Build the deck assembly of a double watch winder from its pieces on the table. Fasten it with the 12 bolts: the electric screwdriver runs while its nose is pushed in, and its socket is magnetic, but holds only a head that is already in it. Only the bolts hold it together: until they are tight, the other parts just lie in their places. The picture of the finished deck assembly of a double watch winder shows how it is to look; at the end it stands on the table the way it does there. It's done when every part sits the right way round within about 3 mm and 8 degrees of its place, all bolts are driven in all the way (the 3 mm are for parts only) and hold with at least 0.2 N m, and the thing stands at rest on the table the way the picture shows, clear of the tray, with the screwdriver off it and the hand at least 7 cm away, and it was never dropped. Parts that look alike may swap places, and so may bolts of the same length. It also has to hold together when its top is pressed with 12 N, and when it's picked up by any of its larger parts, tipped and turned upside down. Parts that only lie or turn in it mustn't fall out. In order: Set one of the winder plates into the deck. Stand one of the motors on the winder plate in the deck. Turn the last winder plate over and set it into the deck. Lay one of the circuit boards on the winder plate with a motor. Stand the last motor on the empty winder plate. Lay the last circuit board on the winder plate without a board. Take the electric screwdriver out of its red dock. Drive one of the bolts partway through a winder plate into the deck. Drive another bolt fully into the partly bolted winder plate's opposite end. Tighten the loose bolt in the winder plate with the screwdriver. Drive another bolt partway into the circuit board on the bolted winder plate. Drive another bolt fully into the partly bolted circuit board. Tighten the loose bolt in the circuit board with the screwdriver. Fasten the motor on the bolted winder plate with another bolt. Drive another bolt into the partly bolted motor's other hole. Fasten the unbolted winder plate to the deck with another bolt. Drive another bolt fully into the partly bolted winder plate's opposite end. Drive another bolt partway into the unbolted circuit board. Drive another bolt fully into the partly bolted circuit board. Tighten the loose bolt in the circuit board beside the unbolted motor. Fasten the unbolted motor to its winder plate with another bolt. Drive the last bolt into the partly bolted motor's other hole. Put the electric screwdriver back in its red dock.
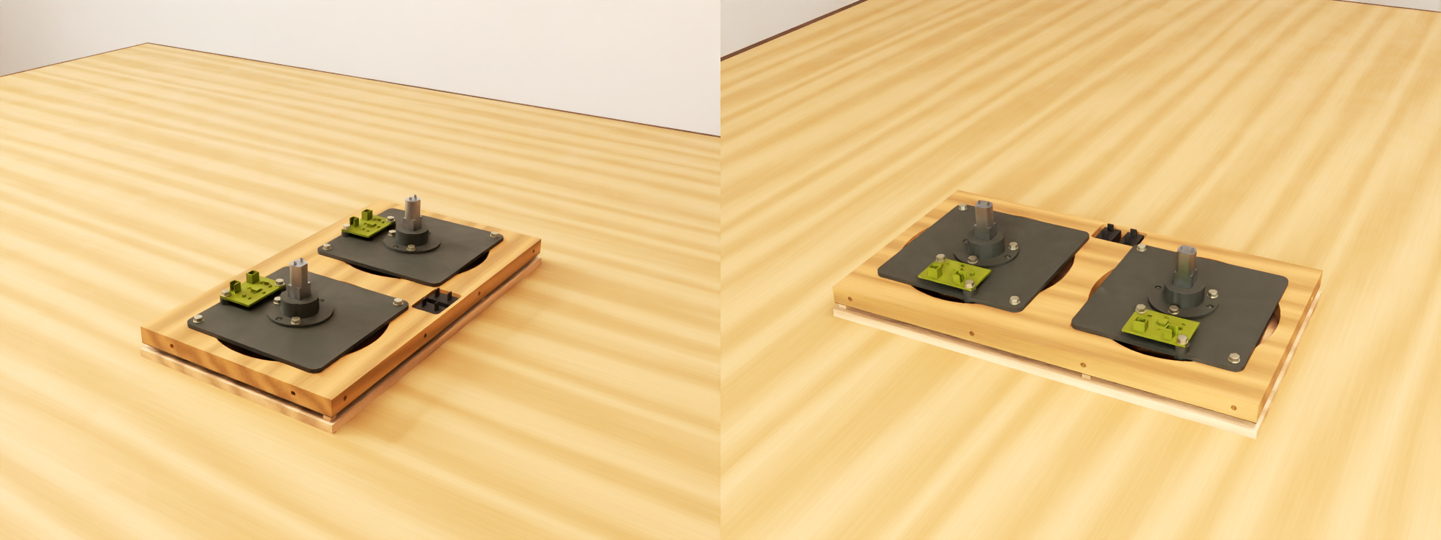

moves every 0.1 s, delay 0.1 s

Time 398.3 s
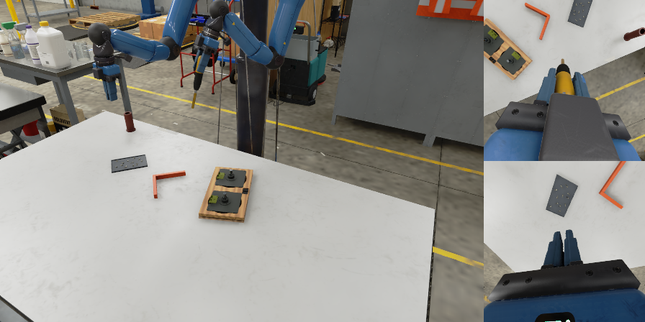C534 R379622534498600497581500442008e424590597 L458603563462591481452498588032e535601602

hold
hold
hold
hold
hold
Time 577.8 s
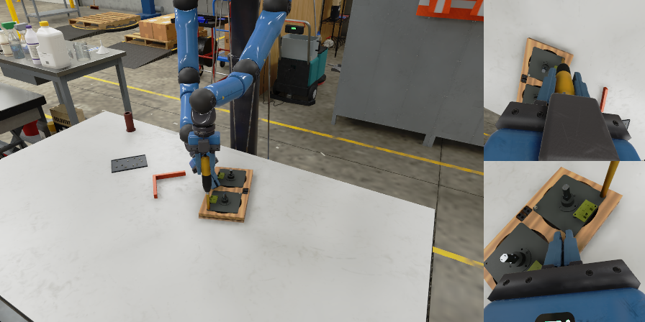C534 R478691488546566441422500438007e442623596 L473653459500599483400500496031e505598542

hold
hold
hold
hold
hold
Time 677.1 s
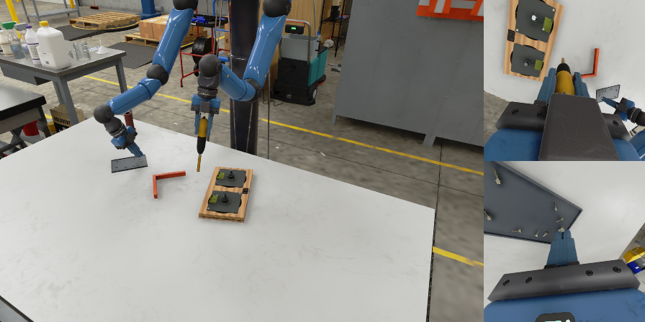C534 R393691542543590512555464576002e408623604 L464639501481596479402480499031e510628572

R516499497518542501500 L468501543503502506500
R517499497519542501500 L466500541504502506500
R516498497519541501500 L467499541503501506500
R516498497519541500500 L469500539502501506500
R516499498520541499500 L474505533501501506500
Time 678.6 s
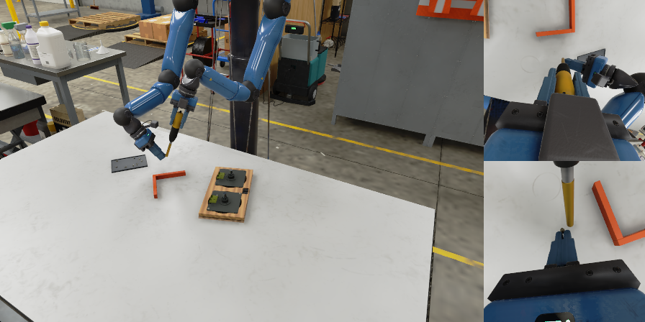C534 R418691538557582499501498400002e417629610 L436649533464592484407463501031e509635589

L500501500
hold
hold
hold
L500499500
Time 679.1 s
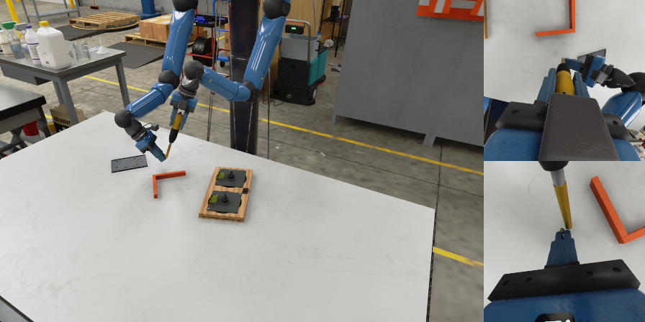C534 R418692537558582499498500400002e417629610 L436650533464592484407464501031e509635589

hold
hold
hold
hold
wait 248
L500499504
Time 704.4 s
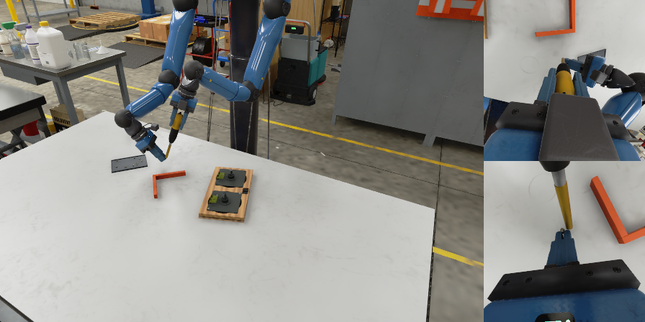C534 R418692537558582499498500400002e417629610 L436650533464592484407464501031e509635589

L500498509
L500498510
L499500505
L499501501
R500499500 L499501500
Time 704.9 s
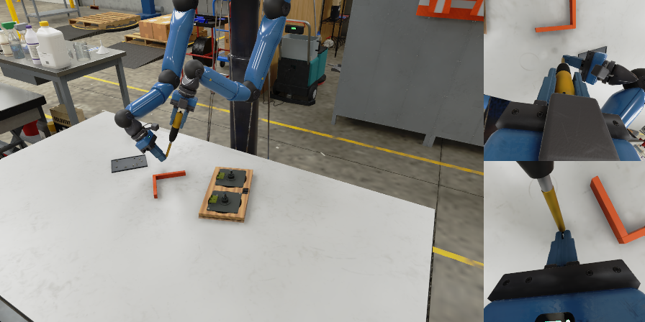C534 R418692538558582499498500400002e417629610 L435651536464592484407464501031e510635591

hold
L500500502
hold
L502501501
L502501498
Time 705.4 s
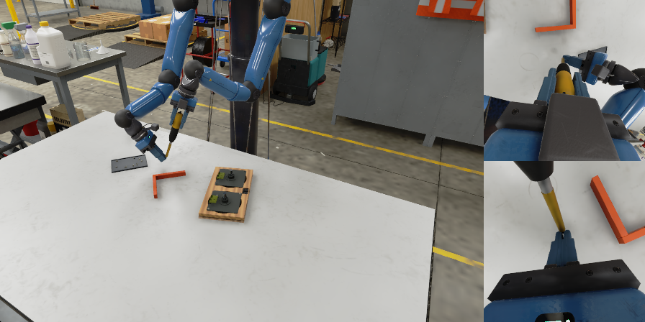C534 R418692538557582499498500400002e417629610 L435651536464592484407464501031e510636591

L501501497
L499500497
L497500500
L498499502
L499500503
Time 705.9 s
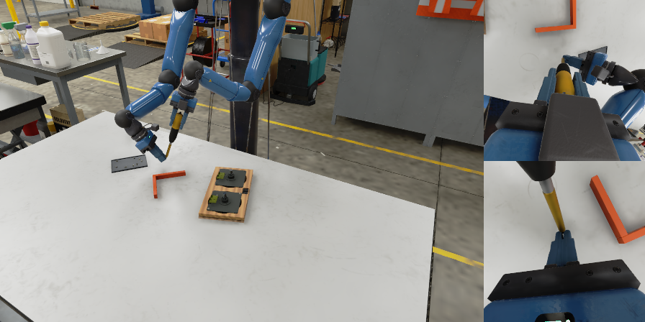C534 R418692537557582499498500400002e417629610 L435651536464592485407464501031e509635590

hold
L501501501
R501498500499504499500
R501499500496510499500 L500501500
R501499501494515500500
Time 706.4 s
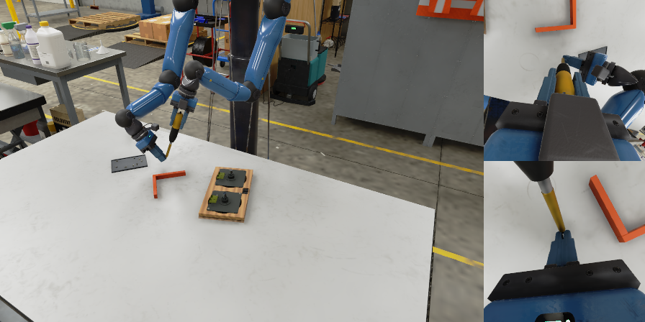C534 R418692537557582495494499400002e417630611 L435651536464592484407464501031e510636591

R501498502493516500500 L499500501
R501498501493516499500
R501498501494516499500 L499500501
R500499501494516500500 L499501501
R500499500493515500500
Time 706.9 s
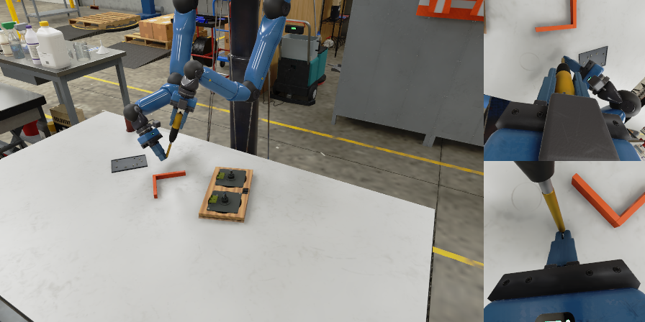C534 R418693538550580466461486409002e424639629 L435651536464592485407464501031e509635591

R501498500493515499500
R501498500493516499500
R501498501493516500500
R501499501494516500500
R501499500494516500500
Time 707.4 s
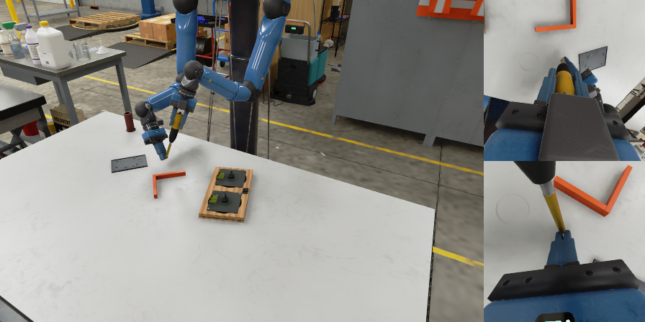C534 R418692538538575446439476425002e430642641 L435652536464592485407464501031e510635591

R501499500493516500500 L500499501
R501500501493516500500
R500500501493515500500
R500500501495512500500
hold
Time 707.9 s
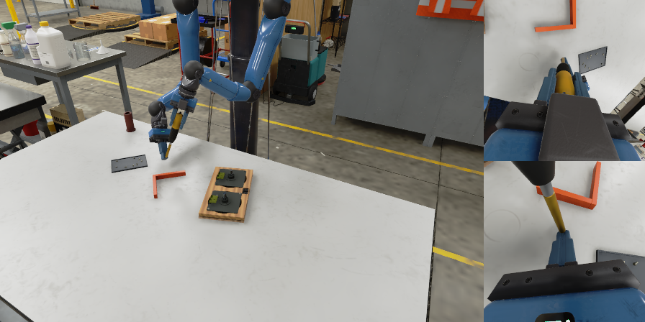C534 R418692538519567429420469449000e436643653 L435652536464592484407464501031e510636592

hold
hold
hold
hold
hold
hold
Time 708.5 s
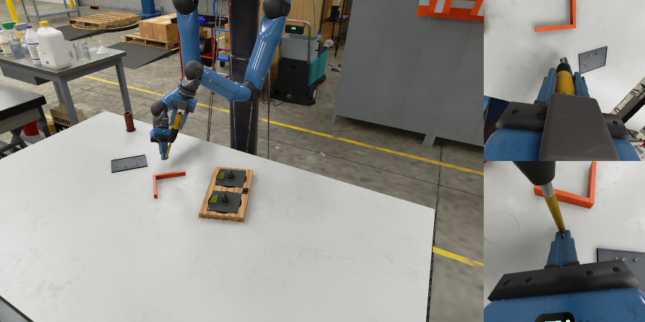C534 R418692538517566427418468452002e437643655 L435652536464592484407464501031e510636591

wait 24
R501500500500500500515
R501500500500500500507
hold
hold
hold
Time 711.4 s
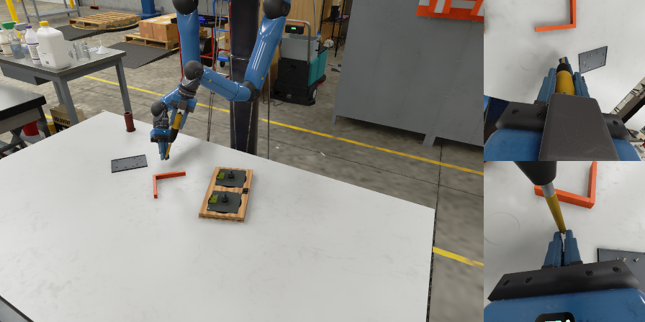C534 R419693538518567427418469451008e437643655 L435652536464592484407464501031e510636591

R499501500
R499503500
R498504500
R498505500
R498505501
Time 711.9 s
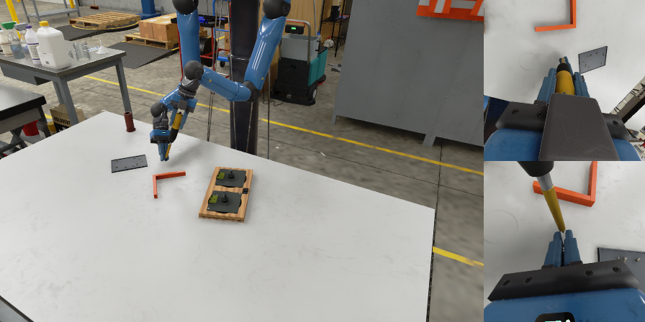C534 R418695538518567427418469451008e437643654 L435652536464592484407464501031e510636591

R498504501
hold
R500500500
hold
hold
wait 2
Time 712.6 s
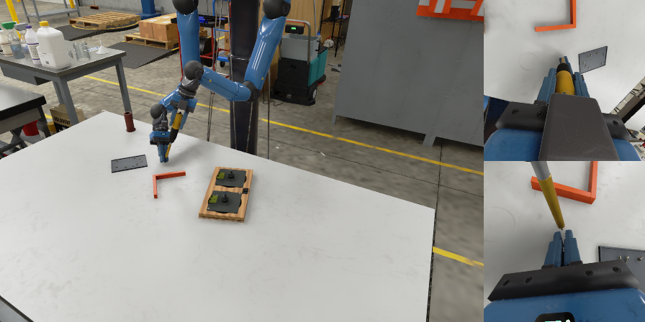C534 R417696539518566427418469451008e437643654 L435652536464592484407464501031e510636591

hold
hold
hold
hold
hold
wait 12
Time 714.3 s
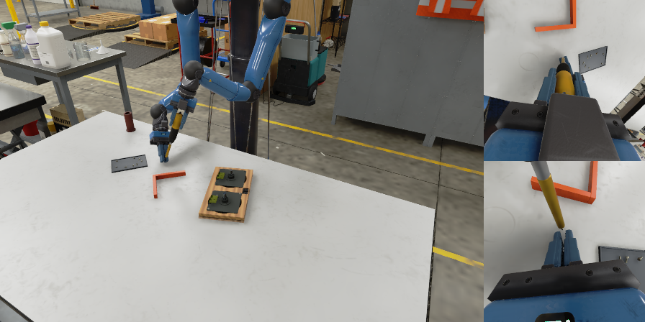C534 R417696539518566427418469451008e437643654 L435652536464592484407464501031e510636591

hold
hold
hold
hold
hold
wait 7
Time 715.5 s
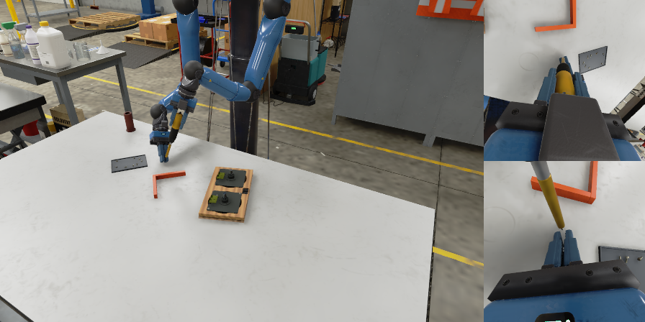C534 R417696539518566427418469451008e437643654 L435652536464592484407464501031e510636591

hold
hold
hold
hold
hold
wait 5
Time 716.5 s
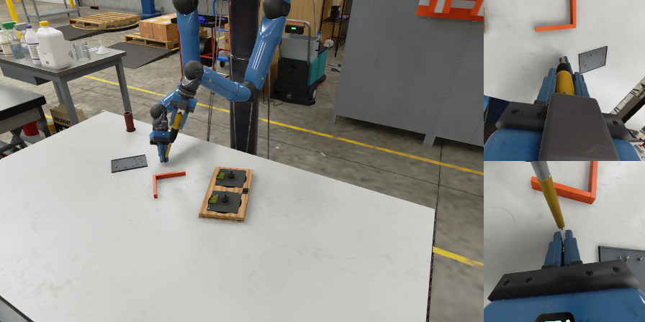C534 R417696539518566427418469451008e437643654 L435652536464592484407464501031e510636591

hold
hold
hold
hold
hold
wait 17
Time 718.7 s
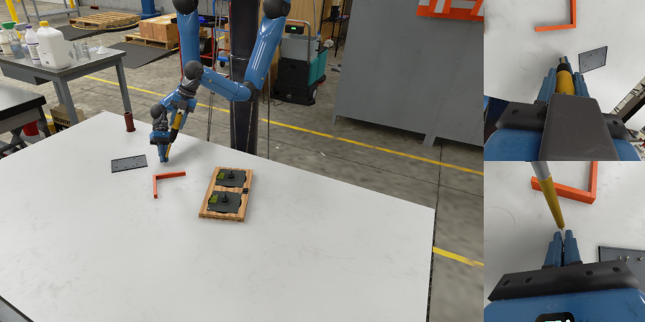C534 R417696539518566427418469451008e437643654 L435652536464592484407464501031e510636591

hold
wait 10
R500499501
R498493507 L505491499
R496485513 L510483496500500499500
R500478509 L515484483500500497500
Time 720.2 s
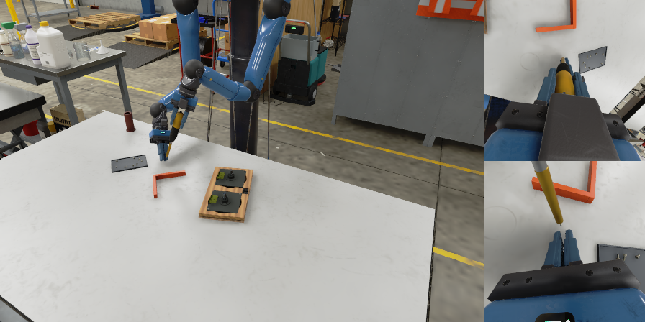C534 R416693541518567427418469451008e438642657 L437648535465592484407464501031e509635590

R507474498500500499500 L519492467500500495500
R519482484501499497500 L522497458500499494500
R530493473502497496500 L522498455500499494500
R536499468503497495500 L521497456500499494500
R537499467503498495500 L521497458500499494500
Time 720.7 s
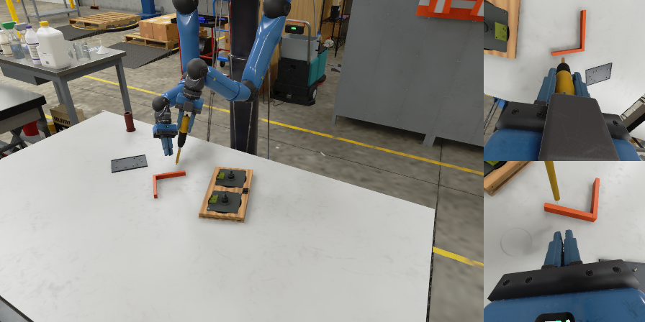C534 R426685534522567429418473449008e436643654 L447646516474595485404474500031e507631580

R537499468502497495500 L522497459499499493500
R537499468502497495500 L524497459499499493500
R536500467502498495500 L523496459500499494500
R536500467502498495500 L522495458500499494500
R537500466503497494500 L522495457500500494500
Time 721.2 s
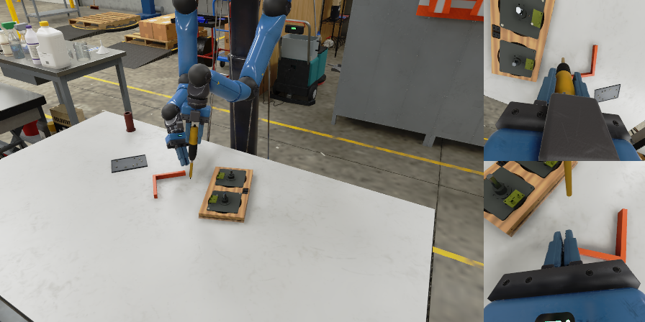C534 R447685515531568434418483445008e434641636 L460645493487598485401486499031e506622566

R538499465503497494500 L522496458500500494500
R538499466502497495500 L520496462499499494500
R537499469502497495500 L517495468499499495500
R535498470502498495500 L511495478499500496500
R533498472502498495500 L508496485
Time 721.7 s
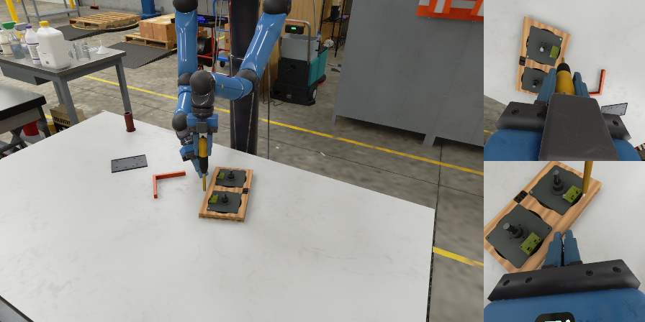C534 R468686497542567439421495439008e438634614 L470644472497599485400497498031e505610551

R525501479502498497500 L505498490500500499500
R514505487501499498500 L504498493500499499500
R506504495 L502500496
R501501499 L501502498500500499500
L501502499
